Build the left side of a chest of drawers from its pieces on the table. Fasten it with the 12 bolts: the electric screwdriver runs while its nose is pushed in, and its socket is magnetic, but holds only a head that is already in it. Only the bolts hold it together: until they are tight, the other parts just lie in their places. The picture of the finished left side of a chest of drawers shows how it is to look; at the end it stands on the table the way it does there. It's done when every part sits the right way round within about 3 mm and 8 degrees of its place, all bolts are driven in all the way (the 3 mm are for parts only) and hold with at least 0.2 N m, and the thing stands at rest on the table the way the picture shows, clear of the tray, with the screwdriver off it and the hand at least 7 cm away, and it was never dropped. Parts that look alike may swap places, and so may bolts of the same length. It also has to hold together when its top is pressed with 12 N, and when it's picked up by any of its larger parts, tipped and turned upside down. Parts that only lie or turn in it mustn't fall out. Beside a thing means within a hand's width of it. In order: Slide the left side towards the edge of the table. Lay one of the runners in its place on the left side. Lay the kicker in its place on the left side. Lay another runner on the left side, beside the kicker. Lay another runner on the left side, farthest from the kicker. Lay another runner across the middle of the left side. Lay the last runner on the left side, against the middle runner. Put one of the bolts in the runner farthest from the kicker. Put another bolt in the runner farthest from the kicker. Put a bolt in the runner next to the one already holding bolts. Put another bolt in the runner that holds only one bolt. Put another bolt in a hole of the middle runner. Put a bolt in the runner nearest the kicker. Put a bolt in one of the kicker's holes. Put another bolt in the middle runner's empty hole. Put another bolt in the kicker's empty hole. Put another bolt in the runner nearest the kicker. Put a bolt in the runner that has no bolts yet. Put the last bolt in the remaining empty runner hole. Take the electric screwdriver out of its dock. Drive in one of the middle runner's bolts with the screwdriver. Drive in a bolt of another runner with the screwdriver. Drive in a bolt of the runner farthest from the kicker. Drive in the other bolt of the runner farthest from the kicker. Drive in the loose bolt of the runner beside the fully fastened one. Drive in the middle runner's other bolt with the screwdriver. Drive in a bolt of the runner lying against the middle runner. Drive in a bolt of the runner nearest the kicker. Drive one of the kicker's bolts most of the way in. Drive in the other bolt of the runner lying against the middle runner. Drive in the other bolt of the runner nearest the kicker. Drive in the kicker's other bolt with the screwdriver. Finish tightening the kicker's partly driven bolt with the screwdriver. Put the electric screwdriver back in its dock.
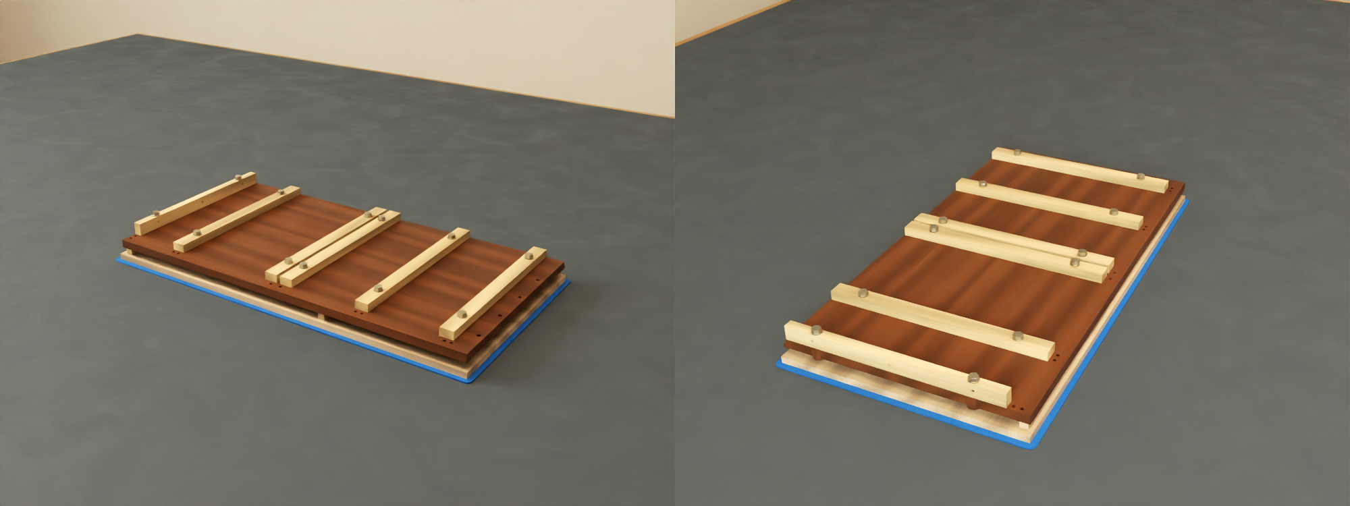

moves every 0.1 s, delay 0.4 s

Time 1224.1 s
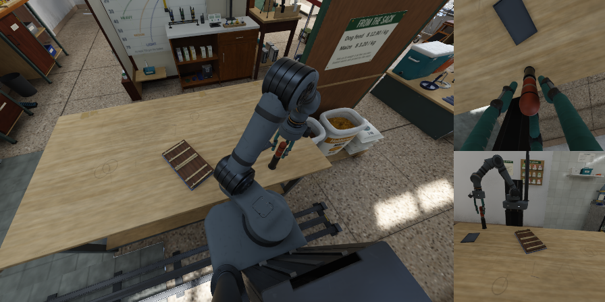C556 R566660359500600500575500566056e532549329

hold
hold
hold
hold
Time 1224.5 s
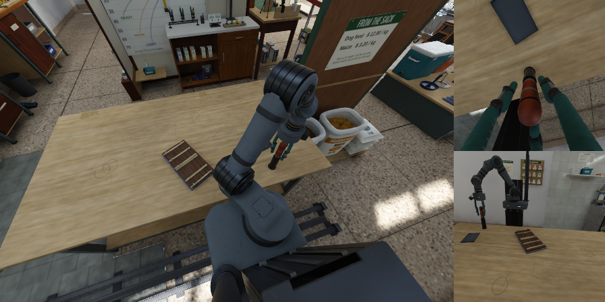C556 R566663359500600500575500566056e533550329

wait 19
R500500500500500500460
R500500500500500500460
R500500500500500500460
R500500500500500500460
R499500499500500500464
hold
hold
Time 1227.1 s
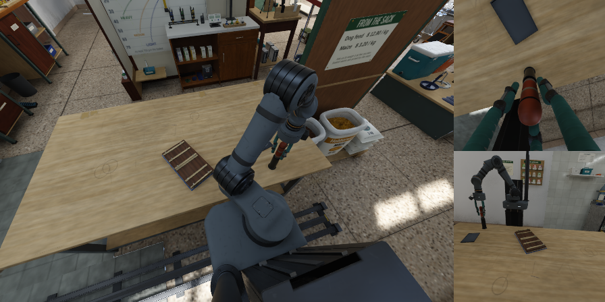C556 R566663359500600500575500566039e533550329

hold
hold
hold
hold
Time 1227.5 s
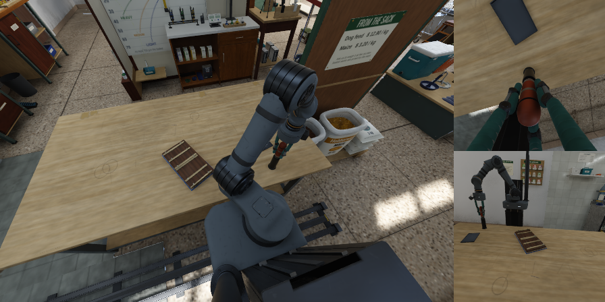C556 R566662359501600501575499566035e532550329

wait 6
R500499499
R500494500
R500488500
R500480500
R500473500
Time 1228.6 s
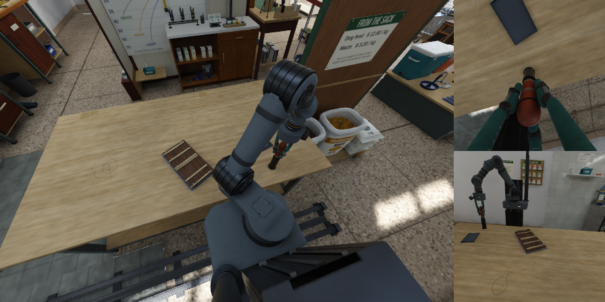C556 R566662359501600501575499566035e532550329

R500470499
R500469499
R500469500
R501469501
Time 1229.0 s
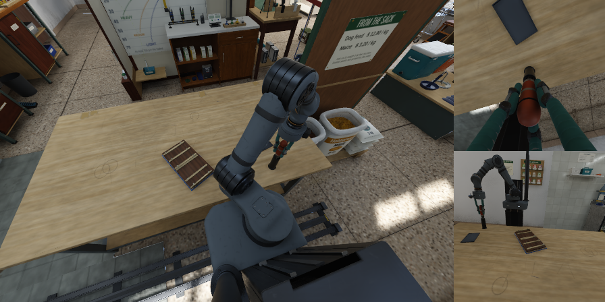C556 R566655359500600500575499566035e530547326

R501471501
R501474501
R501479500
R500485500
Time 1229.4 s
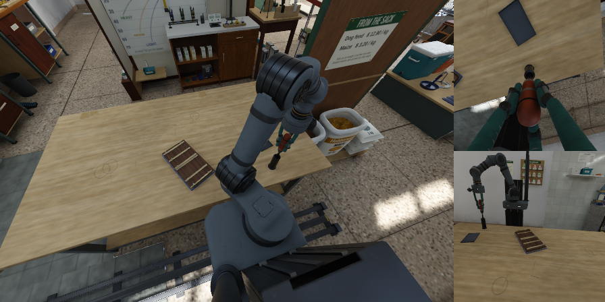C556 R566643358500600500575499566035e526543322

R500492500
hold
hold
hold
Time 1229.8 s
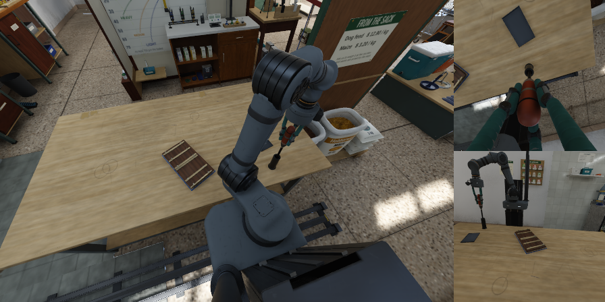C556 R566633359500600500575499566035e524542321

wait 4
B500501500
B500506500
B500515500
B500525500
B499535500
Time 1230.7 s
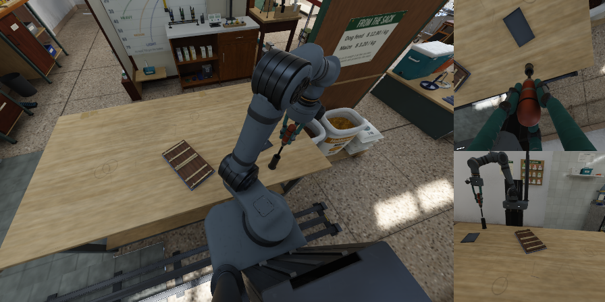C556 R566632359500600500575500566035e524542321

B499543500
B500550500
B500556501
B500561501
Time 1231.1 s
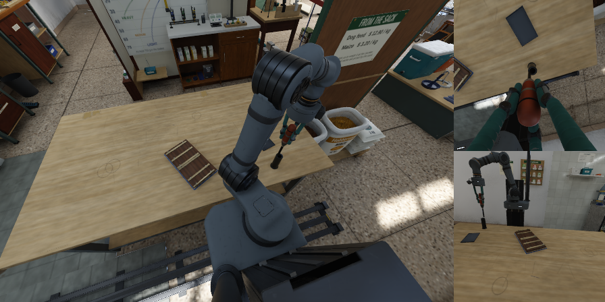C556 R566632359500600500575500566035e521542320

B500565500
B499568500
B499570500
B500570500
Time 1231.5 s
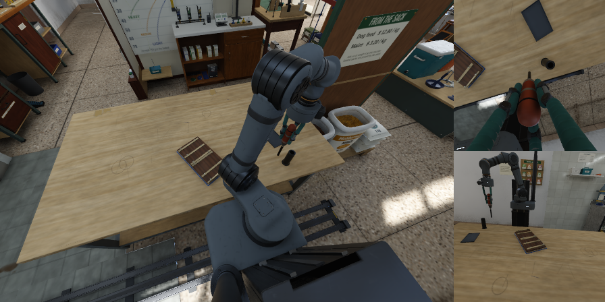C556 R566632359500600500575500566035e524542321

B500567500
B500564501
B500560501
B499556500
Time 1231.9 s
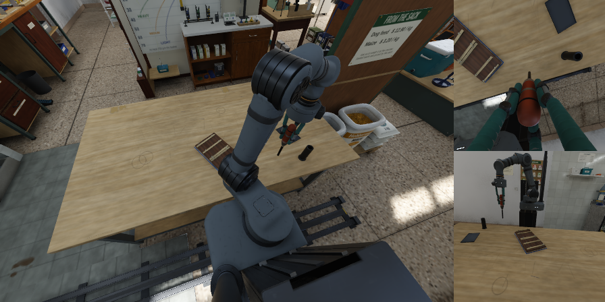C556 R566632359500600500575500566035e524542321

B499550500
B500542500
B500533500
B500524500
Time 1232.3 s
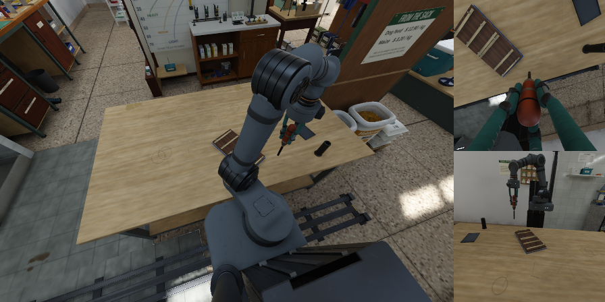C556 R566632359500600500575500566035e524542321

B500514500
hold
hold
hold
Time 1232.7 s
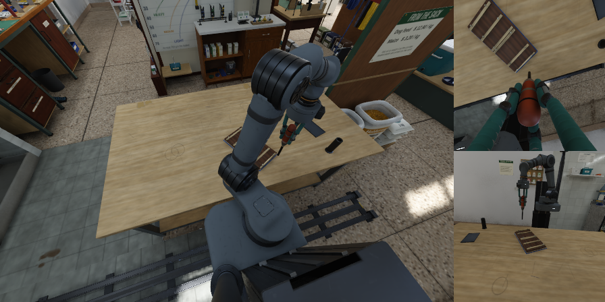C556 R566632359501600500575499566035e524542321

hold
hold
hold
hold
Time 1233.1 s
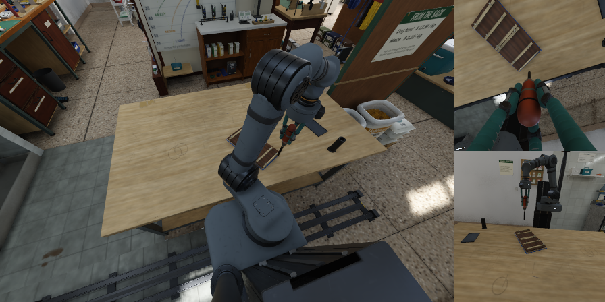C556 R566632359500600500575500566035e524542321

hold
hold
hold
hold
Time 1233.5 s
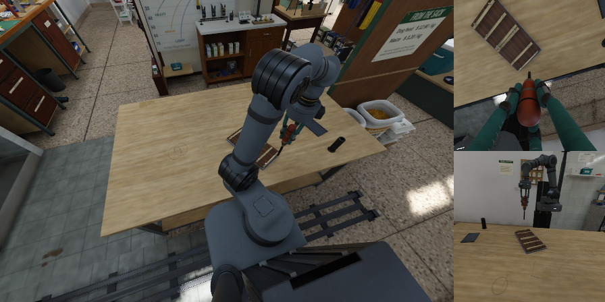C556 R566632359500600500575500566035e524542321

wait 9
R498495505
R495492512
R490496523
R486502533
R483508539
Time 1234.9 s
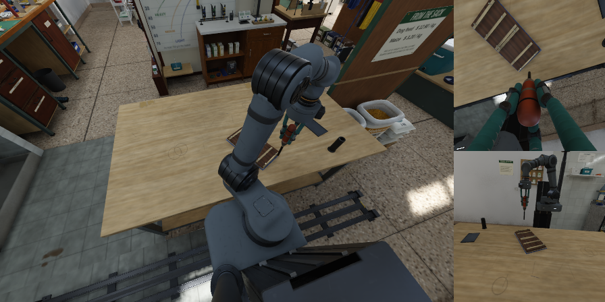C556 R566631360500600500575500566035e524542321

R481513541
R481516541
R482517542
R481518542
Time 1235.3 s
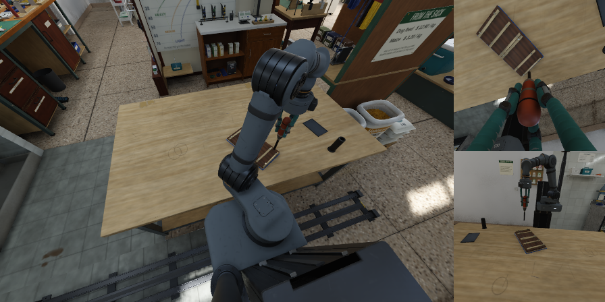C556 R560633374500600499575500566035e525544328

R481519541
R482519538
R484519534
R490519524
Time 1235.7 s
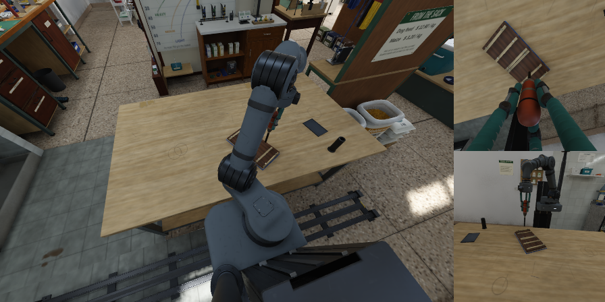C556 R552640390500600499575500566035e525550341

R496517514
R500509506
R500502501501501500500
hold
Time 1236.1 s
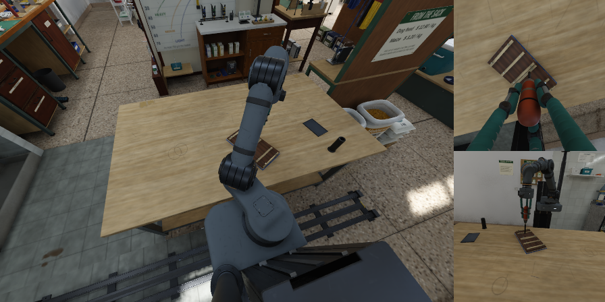C556 R546649404500600499575500566035e525558352

hold
hold
hold
hold
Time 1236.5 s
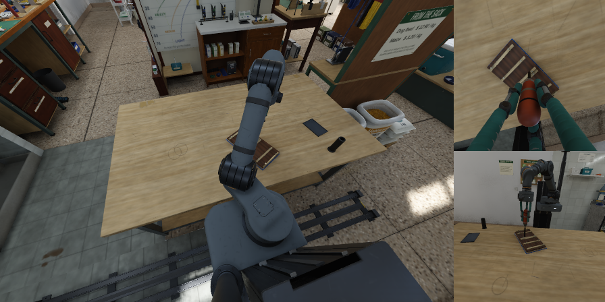C556 R546651406500600500576500565035e525559353

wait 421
R501499500
R503500500
R504501501
R505502501
R506503501
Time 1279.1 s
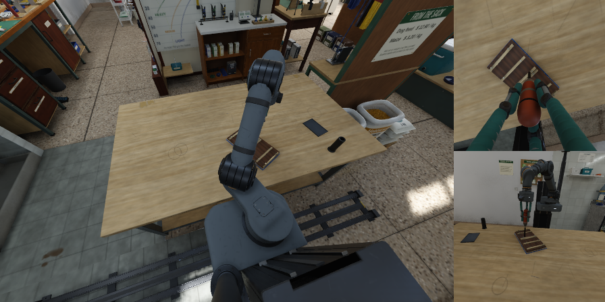C556 R546651406500600500576500566034e525559353

R505504501
R504504501
R501503500
R500501500
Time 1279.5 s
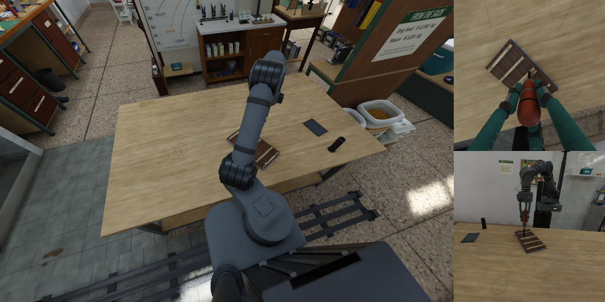C556 R548653406500600500576500566034e527560354

hold
hold
hold
hold
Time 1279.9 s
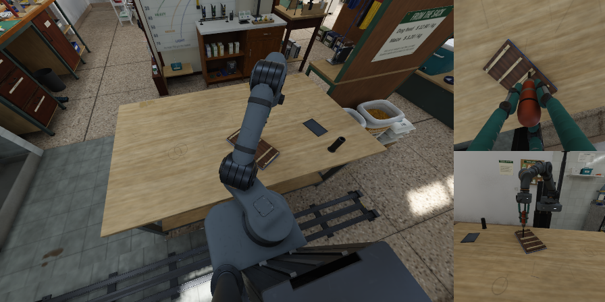C556 R549654407500600500576500566034e527561355

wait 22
R500499499
R499498499
R499498499
hold
hold
hold
hold
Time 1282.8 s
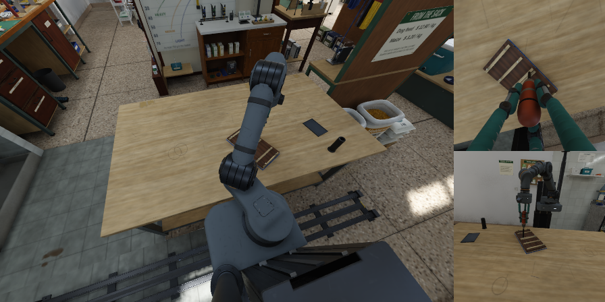C556 R548654406500600500576500566034e527561355

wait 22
R500500500
R500502500
R500503500e500506499
hold
hold
hold
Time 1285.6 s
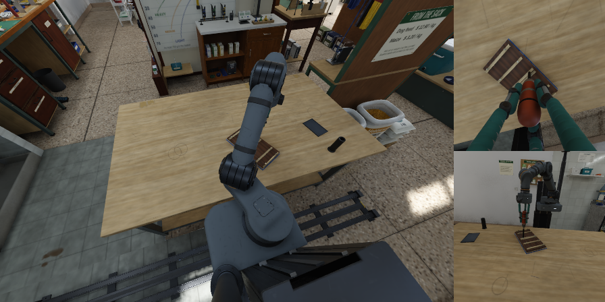C556 R548655406500600500576500566034e527561355

hold
hold
hold
hold
